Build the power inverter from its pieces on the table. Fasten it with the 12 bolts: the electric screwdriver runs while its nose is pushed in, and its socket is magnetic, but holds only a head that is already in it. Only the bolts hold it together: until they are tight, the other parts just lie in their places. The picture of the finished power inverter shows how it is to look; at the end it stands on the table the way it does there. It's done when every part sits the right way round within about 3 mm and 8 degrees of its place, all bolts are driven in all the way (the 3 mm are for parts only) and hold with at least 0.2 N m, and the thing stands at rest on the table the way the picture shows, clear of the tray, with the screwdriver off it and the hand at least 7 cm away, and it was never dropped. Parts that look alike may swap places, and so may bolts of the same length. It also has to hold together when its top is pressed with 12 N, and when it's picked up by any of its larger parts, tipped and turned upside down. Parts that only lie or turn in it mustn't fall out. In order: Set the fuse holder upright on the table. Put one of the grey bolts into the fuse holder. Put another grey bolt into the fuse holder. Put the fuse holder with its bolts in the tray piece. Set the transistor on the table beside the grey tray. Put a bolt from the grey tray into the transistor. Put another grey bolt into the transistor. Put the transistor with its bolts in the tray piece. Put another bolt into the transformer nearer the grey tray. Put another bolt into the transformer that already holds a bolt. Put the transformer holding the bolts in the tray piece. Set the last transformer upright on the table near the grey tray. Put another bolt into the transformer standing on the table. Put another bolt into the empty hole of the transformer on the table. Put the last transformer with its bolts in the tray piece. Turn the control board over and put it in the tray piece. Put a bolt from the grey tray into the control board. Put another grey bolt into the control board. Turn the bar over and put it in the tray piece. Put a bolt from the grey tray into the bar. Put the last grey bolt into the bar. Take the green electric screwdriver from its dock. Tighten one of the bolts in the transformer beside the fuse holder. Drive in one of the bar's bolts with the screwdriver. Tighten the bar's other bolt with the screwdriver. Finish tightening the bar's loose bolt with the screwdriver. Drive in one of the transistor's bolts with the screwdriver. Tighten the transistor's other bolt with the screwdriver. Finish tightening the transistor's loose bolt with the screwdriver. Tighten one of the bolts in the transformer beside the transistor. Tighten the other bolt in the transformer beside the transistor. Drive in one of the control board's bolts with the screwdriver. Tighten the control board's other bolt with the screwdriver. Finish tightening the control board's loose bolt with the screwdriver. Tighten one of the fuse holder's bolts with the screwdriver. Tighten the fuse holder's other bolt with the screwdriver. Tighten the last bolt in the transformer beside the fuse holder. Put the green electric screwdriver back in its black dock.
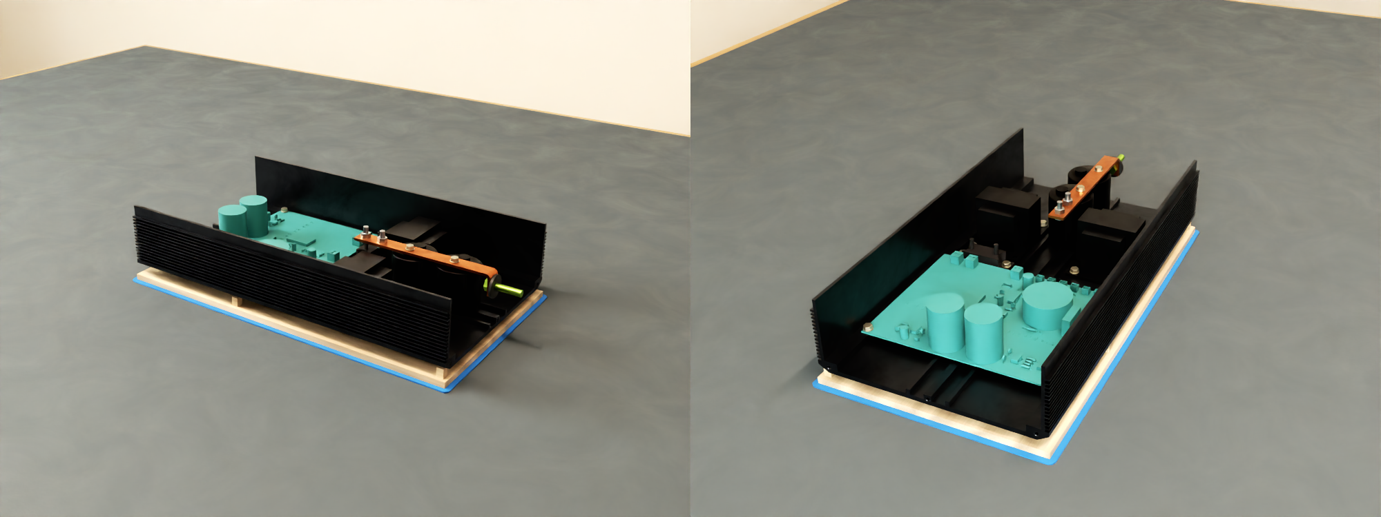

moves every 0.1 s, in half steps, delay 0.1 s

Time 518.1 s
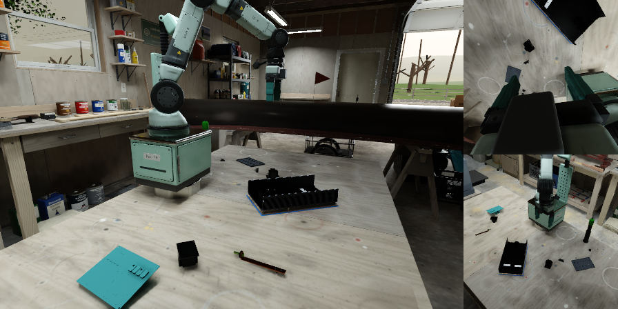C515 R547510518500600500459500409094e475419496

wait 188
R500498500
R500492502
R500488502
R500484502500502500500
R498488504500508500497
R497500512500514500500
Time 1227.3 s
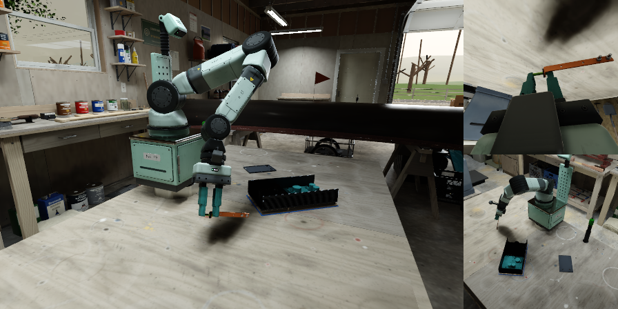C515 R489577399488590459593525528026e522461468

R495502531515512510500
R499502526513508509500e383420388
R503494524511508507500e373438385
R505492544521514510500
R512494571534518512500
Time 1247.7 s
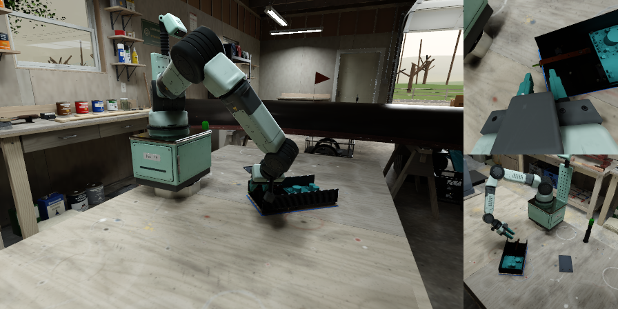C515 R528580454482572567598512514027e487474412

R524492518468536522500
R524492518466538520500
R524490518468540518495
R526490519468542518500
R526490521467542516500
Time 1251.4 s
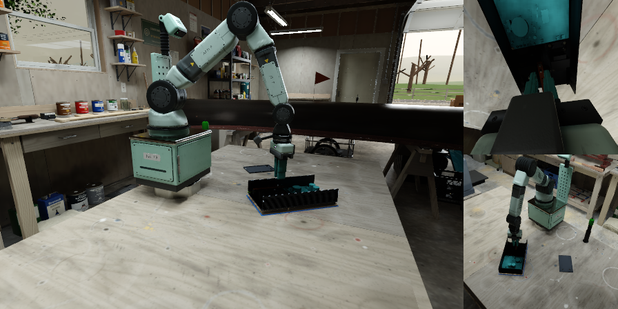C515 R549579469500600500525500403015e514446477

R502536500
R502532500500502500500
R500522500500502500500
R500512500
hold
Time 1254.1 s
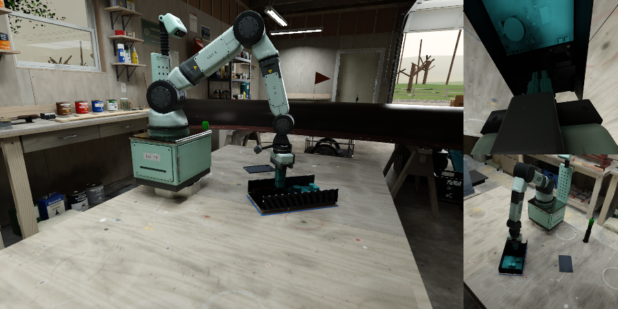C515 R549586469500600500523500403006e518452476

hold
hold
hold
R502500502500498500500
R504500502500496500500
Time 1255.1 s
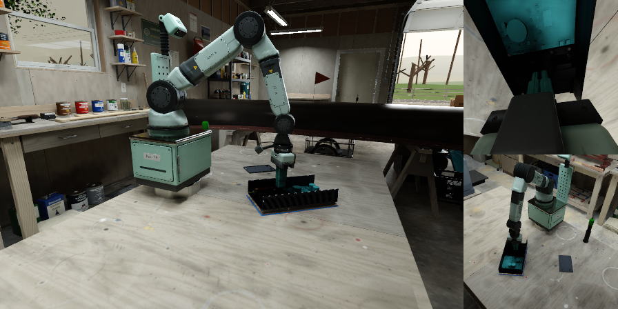C515 R550586469500600500526500403006e518452476

hold
R500500500500500500514
R500500500500500500507
hold
hold
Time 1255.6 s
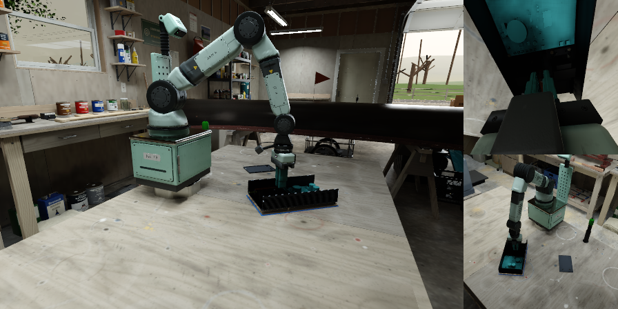C515 R550586470500600500526500403020e519452476

hold
hold
hold
hold
hold
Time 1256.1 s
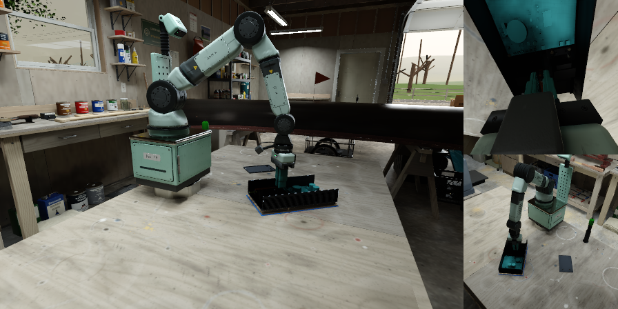C515 R550586470500600500526500403013e519452476

hold
hold
hold
hold
hold
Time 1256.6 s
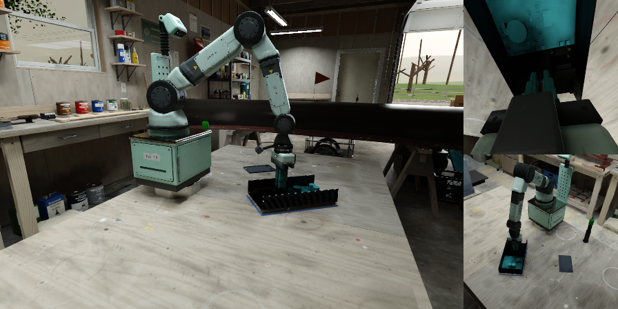C515 R550586470500600500526500403013e519452476

hold
hold
hold
hold
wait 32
R500494502
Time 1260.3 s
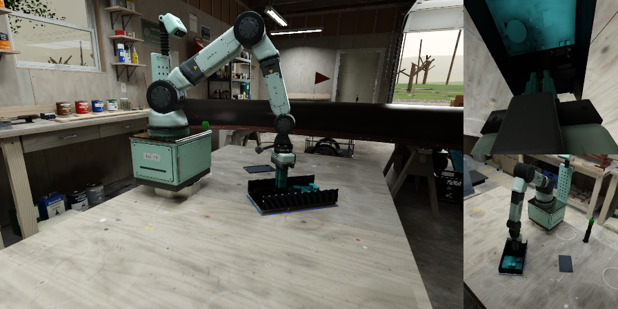C515 R550586470500600500526500403013e519452476

R500488502
R500480502
R501470506502502502500
R502466520506508501500
R502468538508516503500
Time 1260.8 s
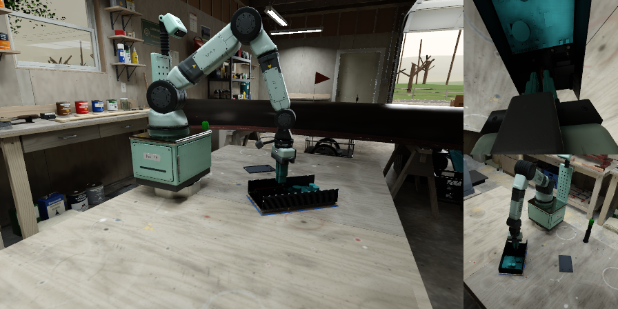C515 R551579472500600502523502403013e515448477

R500476560515524504500
R501484580521530508500
R498498595523538512500
R497508607526542513504e515516510
R498512609528544515500
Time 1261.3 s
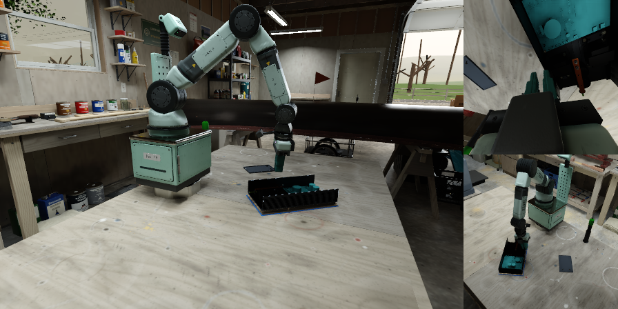C515 R551577494495598521492521402014e515447480

R498512611528544517500
R497510607526544519497
R496508609526544521500
R497508605527542523500
R497506603527542525500
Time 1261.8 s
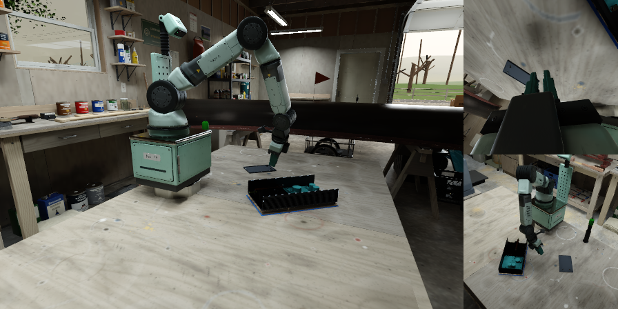C515 R550579524491588547449537422014e521455480

R499506601527542525500
R503506600525542527500
R502504592523540530500
R500502591526538531500
R503502584526538531500
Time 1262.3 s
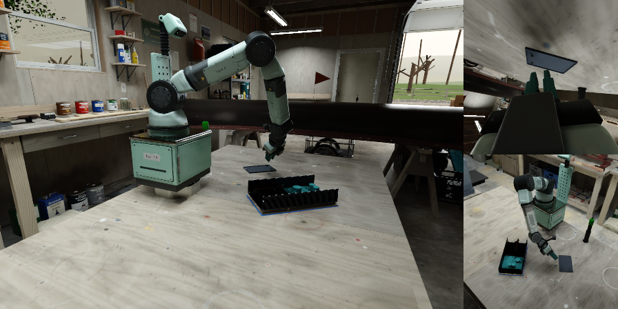C515 R550581551492572569415532457014e528468479

R509504580524538532500
R512506575524536534500e522560496
R511506567522532532500
R510514557519528528500
R511526543517524524500
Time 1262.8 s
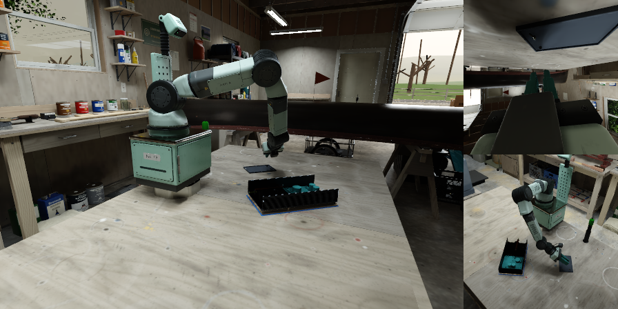C515 R552583570497554584401509491014e533484478

R505534528512516517500
R502534516507510511500
R501530508
R498522504
R500512500
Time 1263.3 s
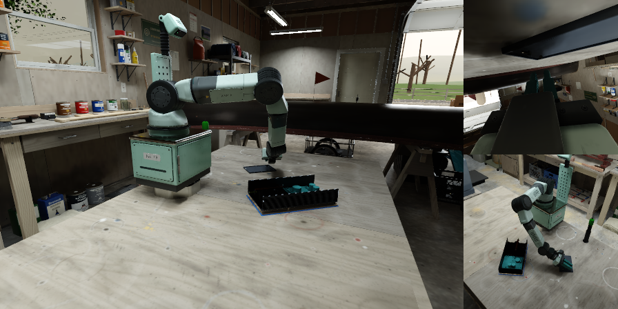C515 R553591575500549587400500500014e536496478

hold
hold
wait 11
R498502500
R498504498500502500500
R496508498500502500503
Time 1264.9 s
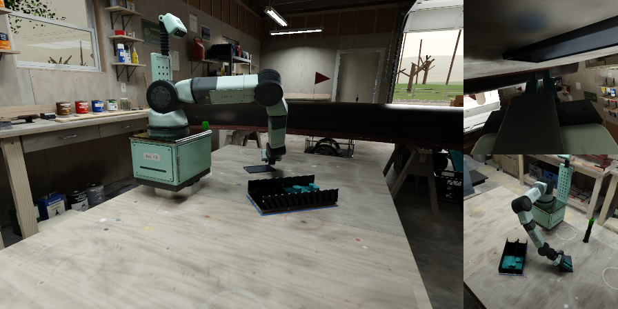C515 R553591575500549587400500500014e536497478

R494514499500504500500
R494516501500504500494
R496516500
R498518500500502500500
R500514500
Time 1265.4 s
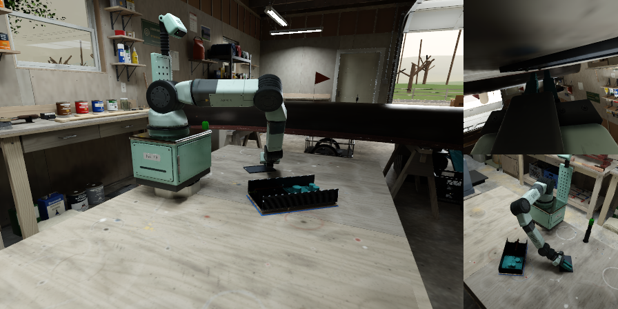C515 R552596574502549587400500503011e536503475

R500508500
hold
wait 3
R500500500500500500489
hold
hold
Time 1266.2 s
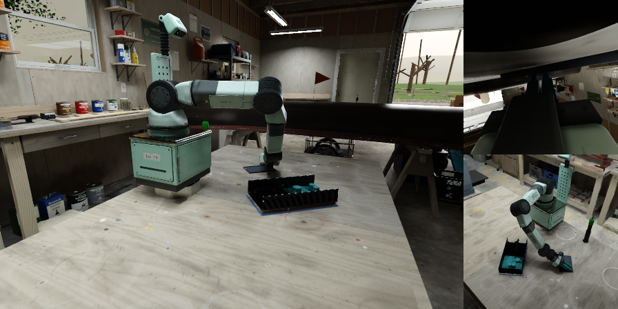C515 R552597574503549587400500503006e536504475

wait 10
R500498500
R498492500
R498484496
R497476486496500498500
R497472470488500497500
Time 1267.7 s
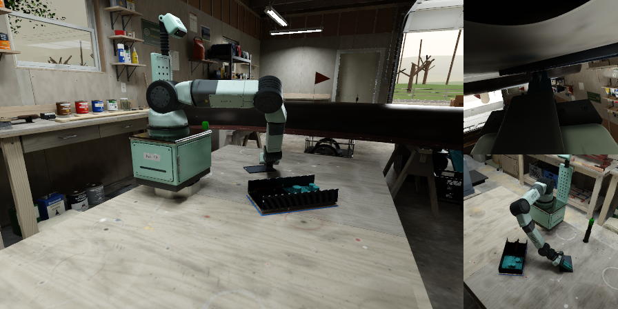C515 R551594574503549587400500503006e535500474

R499470454481498496500
R497474434475496495500
R493482414467496494500
R489488399461496494500
R487490395461494494500
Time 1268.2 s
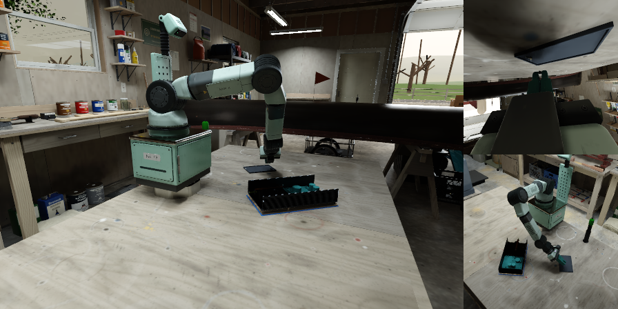C515 R550588556504568573400506501006e530477471

R489492397461494494500
R494490390459494494500
R496488392459494494500
R496484392457494495500
R493482394457492497500
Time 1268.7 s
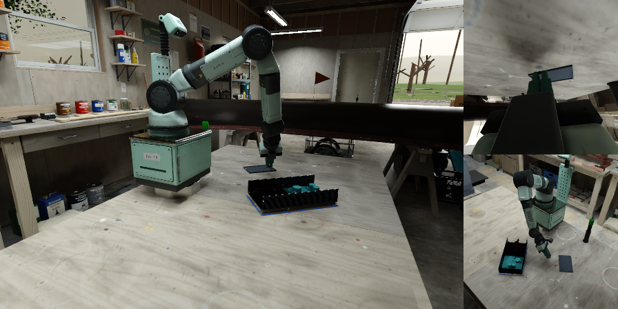C515 R548584527506589544401510493006e521454483

R491478394459492496500
R491478394459494496500
R488482393458492499500
R487484395458492499500
R491484398460494498500
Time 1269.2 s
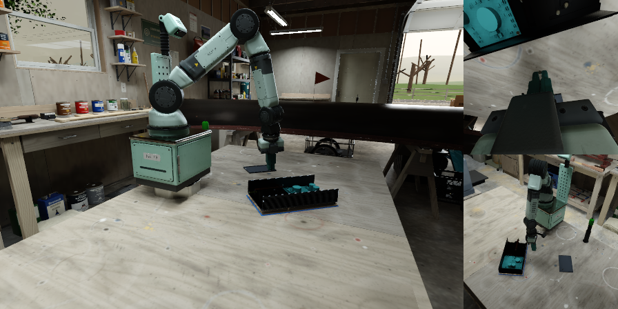C515 R545579498506599509402508482006e512444501

R491484398460494498500
R490486407464492500500
R491490420468494501500
R496496440476496501500
R498500460482496500500
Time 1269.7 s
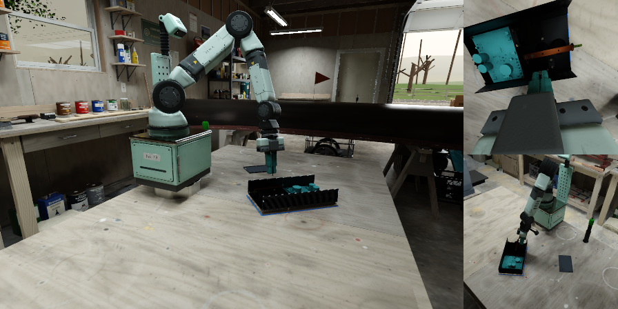C515 R542575474508597478403502475006e510446513

R498504478
R499506492496500500500
hold
R502502500
hold
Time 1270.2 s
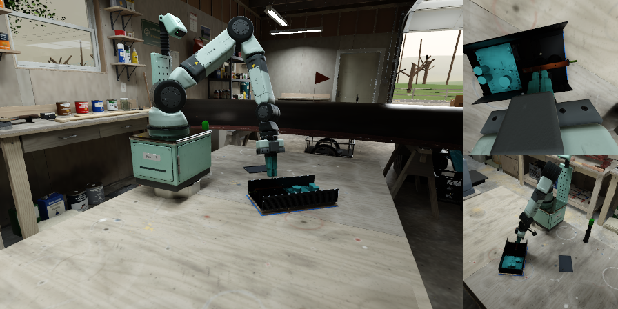C515 R542576470508596472403500474006e511448515

R500500500
hold
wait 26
R500506500
R500514500
R500524500
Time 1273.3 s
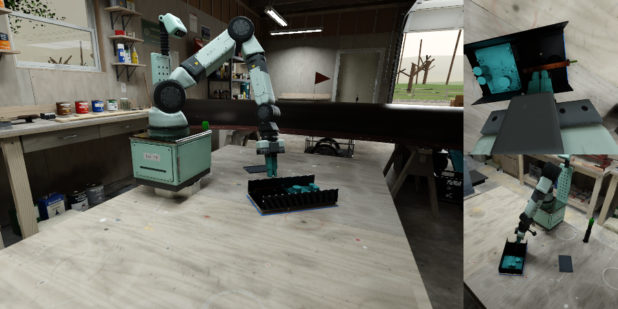C515 R542577470508596472403500474006e512449514

R500532500
R500532500
R500520498
R500510498
R500504500
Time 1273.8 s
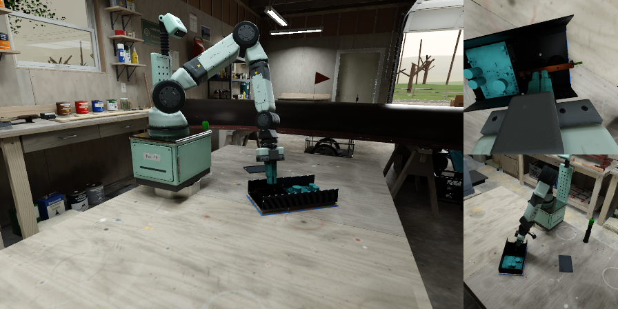C515 R542584470508596472403500474006e516453512

hold
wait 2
R500502500
R500506500
R500508500
R500506500
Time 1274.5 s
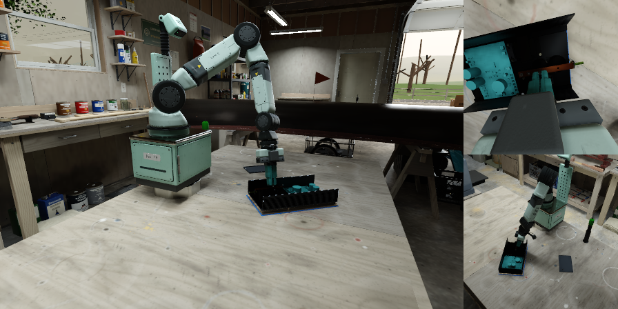C515 R542585470508596472403500474006e517454511

R500504500
R502504500
R502506500
R500506500
R500506500
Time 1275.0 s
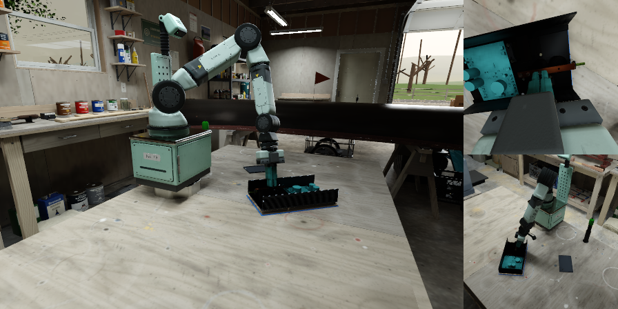C515 R542586470508596472403500474006e517455511

R498508502
hold
R496506500
hold
hold
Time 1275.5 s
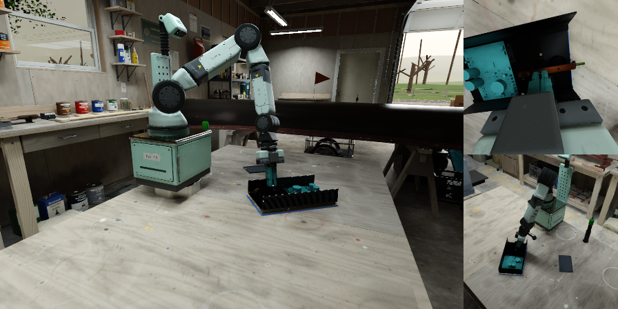C515 R542586470508596472403501474006e517455511

R498504498
hold
R500504500
hold
R500506502
